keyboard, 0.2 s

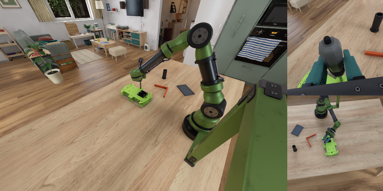R -25 372 648, 7 49 87, 100 -1 -7, 36. Camera 553, 0 67 74, 100 0 0

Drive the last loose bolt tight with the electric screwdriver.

> f1 x36
